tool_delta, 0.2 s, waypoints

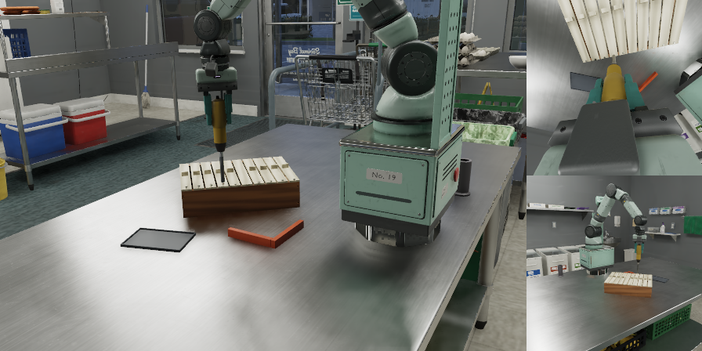R -117 260 1250, 1 100 0, 99 -1 17, 37. Camera 513, -1 31 95, 100 3 0

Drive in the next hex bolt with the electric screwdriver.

R500500504500500500463
